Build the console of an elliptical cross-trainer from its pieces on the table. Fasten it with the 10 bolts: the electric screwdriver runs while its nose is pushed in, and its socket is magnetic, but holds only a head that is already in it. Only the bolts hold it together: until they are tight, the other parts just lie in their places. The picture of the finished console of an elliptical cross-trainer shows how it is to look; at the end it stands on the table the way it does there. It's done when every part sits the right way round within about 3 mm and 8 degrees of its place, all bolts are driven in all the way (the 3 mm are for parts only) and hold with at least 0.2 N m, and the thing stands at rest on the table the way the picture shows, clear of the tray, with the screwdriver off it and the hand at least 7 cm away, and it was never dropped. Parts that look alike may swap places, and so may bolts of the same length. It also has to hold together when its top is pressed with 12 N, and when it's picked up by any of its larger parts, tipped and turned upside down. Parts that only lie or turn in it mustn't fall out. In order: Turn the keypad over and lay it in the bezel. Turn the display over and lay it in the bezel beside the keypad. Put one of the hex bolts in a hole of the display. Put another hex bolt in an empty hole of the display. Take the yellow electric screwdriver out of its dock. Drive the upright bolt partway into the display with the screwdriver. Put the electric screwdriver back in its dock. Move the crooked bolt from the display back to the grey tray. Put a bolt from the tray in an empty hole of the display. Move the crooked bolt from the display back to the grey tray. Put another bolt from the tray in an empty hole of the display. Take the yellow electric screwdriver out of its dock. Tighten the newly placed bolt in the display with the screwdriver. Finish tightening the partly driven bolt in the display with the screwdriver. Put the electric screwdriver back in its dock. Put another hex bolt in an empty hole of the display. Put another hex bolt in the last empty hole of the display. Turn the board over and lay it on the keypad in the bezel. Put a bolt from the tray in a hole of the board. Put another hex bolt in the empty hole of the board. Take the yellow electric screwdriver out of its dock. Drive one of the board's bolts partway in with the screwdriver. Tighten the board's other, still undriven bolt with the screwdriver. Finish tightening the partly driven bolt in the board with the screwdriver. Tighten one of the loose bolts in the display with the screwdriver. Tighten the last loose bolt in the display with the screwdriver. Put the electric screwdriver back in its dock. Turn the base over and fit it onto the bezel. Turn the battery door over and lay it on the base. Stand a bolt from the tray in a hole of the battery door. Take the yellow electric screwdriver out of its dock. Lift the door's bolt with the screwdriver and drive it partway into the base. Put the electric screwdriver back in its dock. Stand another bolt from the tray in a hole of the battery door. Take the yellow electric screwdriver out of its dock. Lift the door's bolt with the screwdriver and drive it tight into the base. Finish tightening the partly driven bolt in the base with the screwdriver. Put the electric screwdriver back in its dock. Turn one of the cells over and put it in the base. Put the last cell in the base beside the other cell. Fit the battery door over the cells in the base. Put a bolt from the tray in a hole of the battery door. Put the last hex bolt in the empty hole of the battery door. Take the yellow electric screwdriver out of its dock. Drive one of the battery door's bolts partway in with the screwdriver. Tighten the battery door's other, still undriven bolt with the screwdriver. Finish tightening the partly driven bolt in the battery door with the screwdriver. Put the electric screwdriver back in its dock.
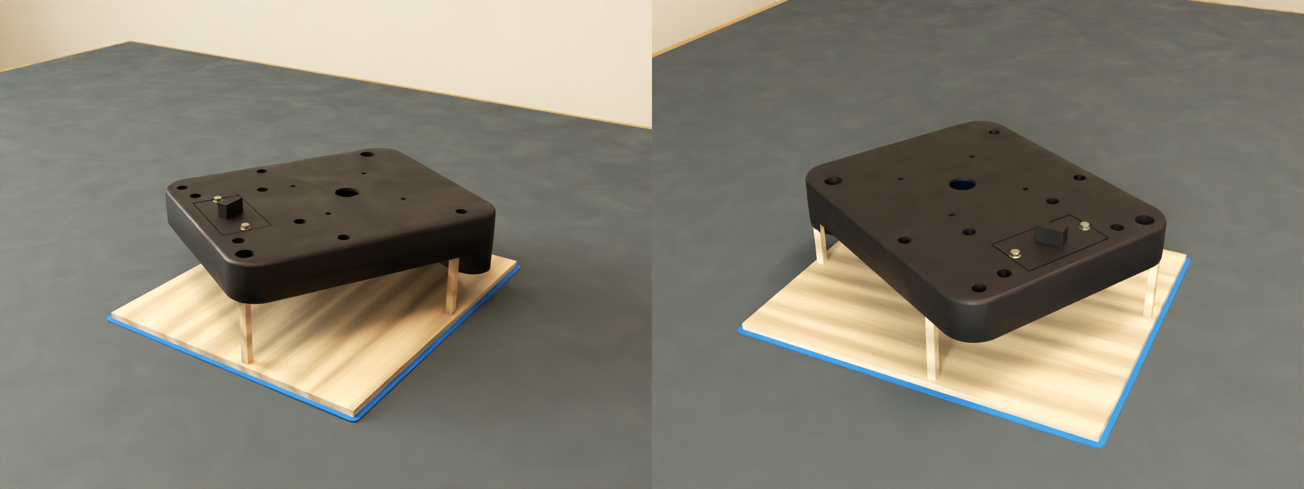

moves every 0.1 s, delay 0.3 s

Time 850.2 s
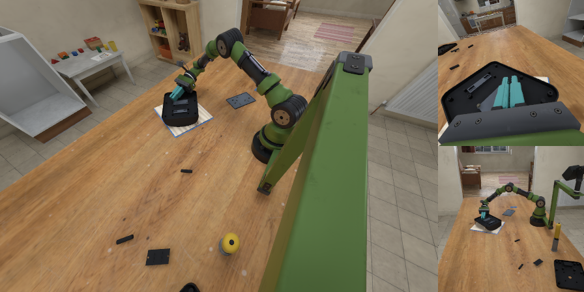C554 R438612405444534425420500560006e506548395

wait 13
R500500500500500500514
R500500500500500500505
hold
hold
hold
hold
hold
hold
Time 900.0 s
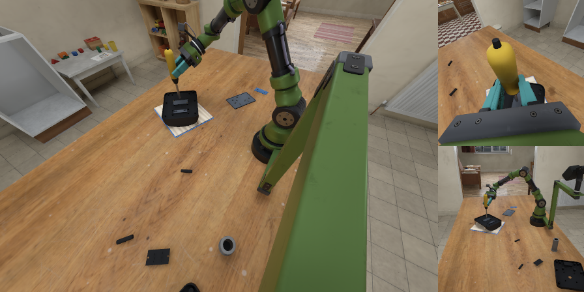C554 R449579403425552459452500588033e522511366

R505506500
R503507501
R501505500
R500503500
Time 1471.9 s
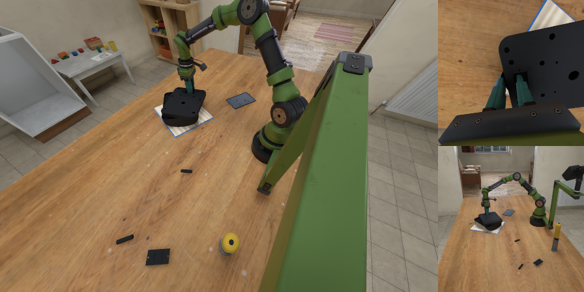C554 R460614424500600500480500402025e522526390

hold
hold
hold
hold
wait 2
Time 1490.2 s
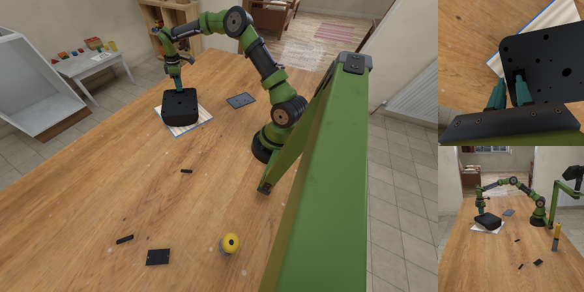C554 R445609424501600500514500401023e512533390

R504486455494511493505
R504486451494512492500
R504488449494512492505e499491487
R505492447493512492500
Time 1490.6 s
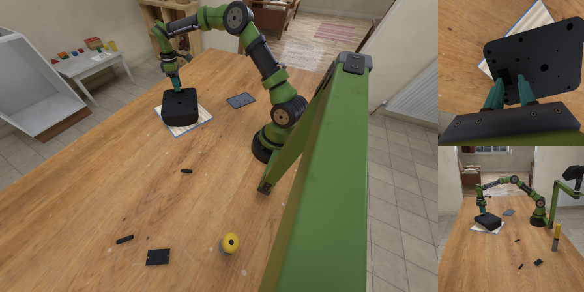C554 R446604414506600495505495400031e512530386

R505494446493512492505
R504494447493512492500
R504495447493512492505
R505495448493512492500
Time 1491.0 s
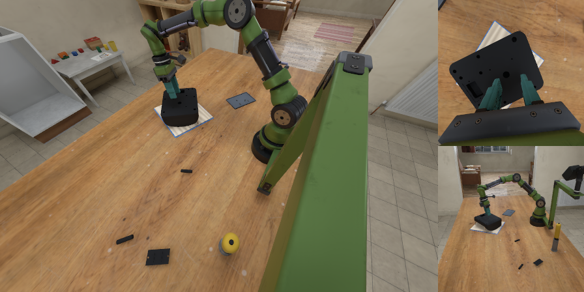C554 R448599391516597484485486402042e512525380

R505496448493513492505
R504498448493513492500
R503500448493512492506
R502501448493512492500
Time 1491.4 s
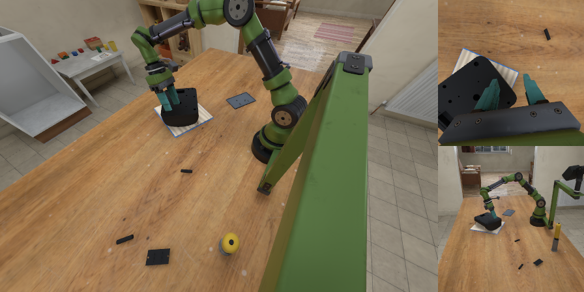C554 R450596365524592469463479410057e511521372

R502501448494512493505
R501503448494512493500
R500504449493513492504
R501505450493513492500e493504495
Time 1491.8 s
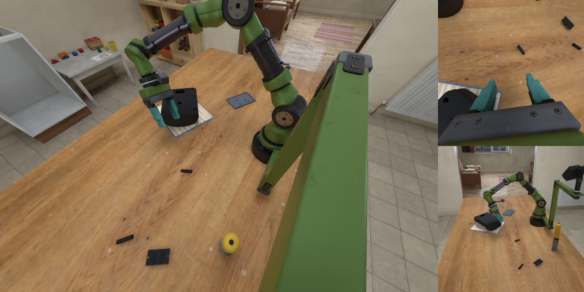C554 R452596345527586457446476419063e509521369

R501505450493512492500
R502506449493512493500
R502506449493513493500
R503507449493513493500
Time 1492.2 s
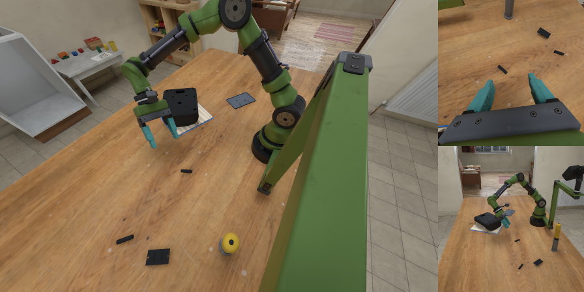C554 R452598322528578444429477433072e506521365

R503509448494512493505
R502511448494512492500
R501513450493512493500
R501515452493512493500
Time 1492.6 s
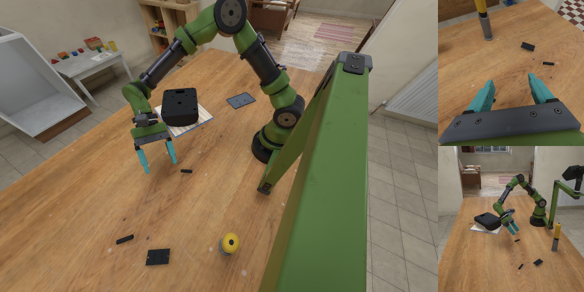C554 R453601299524568431415480450072e503523361

R501517453494512493505
R500518453494512493497
R499518454494512494500
R500518457495510495500
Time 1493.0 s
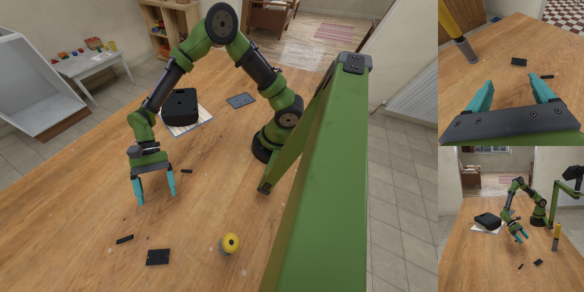C554 R454606277519558421406487468076e497527355

R500515465496508495500
R499511475496507497500
R499508483497505498500
R499505490499503499500
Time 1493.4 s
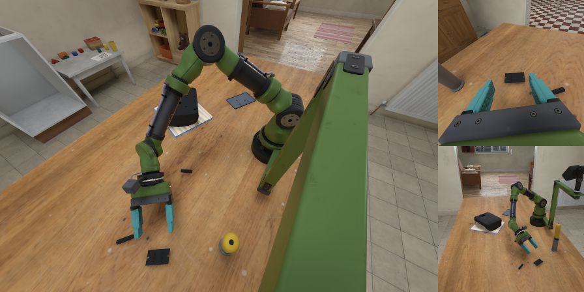C554 R454614257511550414401496485073e489536349

R499503493499502500500
R500503495
R500502497500501500500
hold
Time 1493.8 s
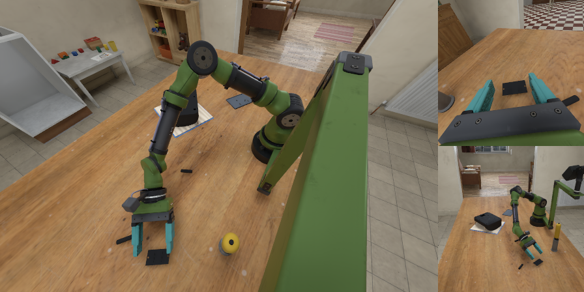C554 R454618248506546412400500493073e486541347

hold
hold
hold
hold
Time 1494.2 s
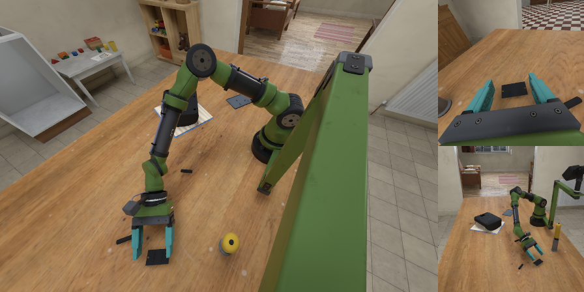C554 R454619247505546411400500494073e485543347

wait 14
R500503500
R500510501
R499516501
R499516500
R500513499
R499510500e496511503
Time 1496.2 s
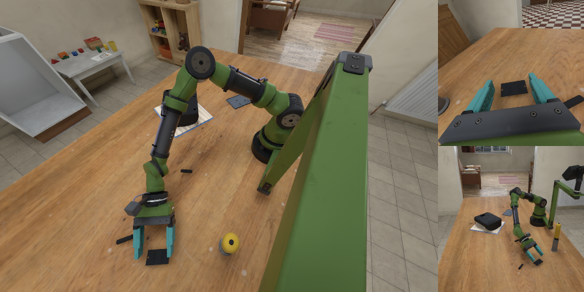C554 R454622247505546411400500494073e485544347

R499507500
R500504500
R501503500
hold
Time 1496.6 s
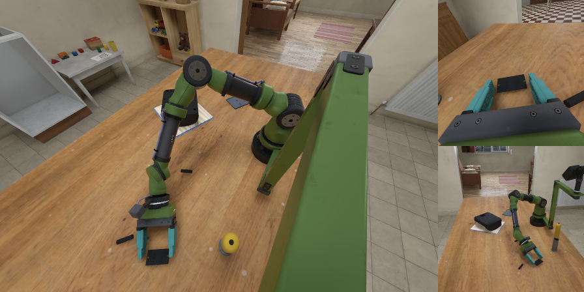C554 R454627247505546411400500494073e482550348

hold
R500500500500500500494
hold
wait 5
R500500500500500500494
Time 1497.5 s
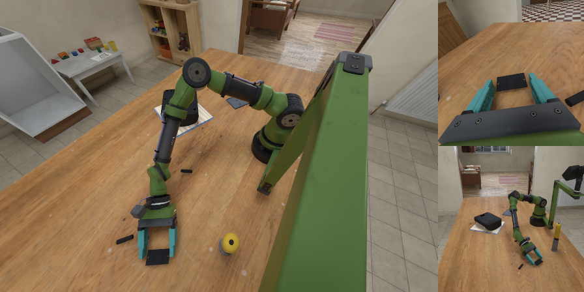C554 R454628247505546411400500494073e482551348

hold
R500500500500500500494
hold
hold
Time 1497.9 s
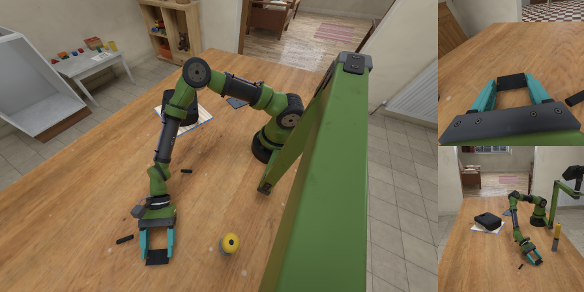C554 R454628247505546411400500494063e482551348

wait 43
R500498501
R500490504501500499500
R501483509503501499500
R502481521509501498500
R502482533515502497500
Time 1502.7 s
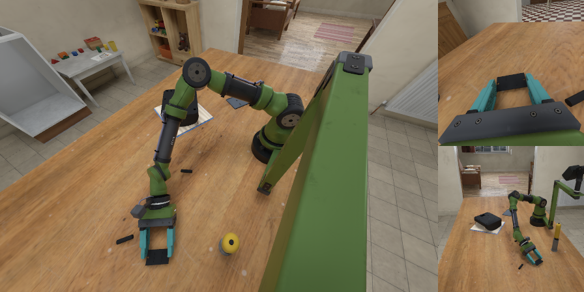C554 R454628247505546411400500494062e482551348

R503484538517503496500
R504487539517503496500
R504489539518503496500
R505491538518503496500
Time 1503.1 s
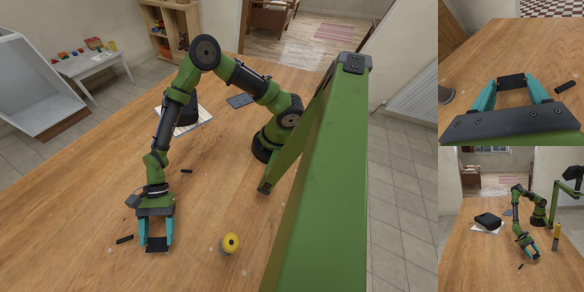C554 R455620256504556418400503497062e490535346

R506493537518503496500
R506493536518503496500
R505494535518503496500
R505496534517503496500
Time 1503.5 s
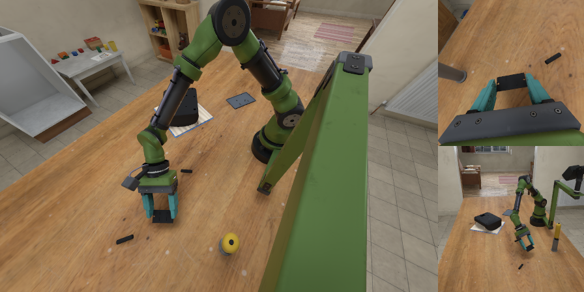C554 R456615273504576435400509504062e503520341

R504497532517502496500
R504497531518502496500
R504498531518503497500
R504498530518503497500
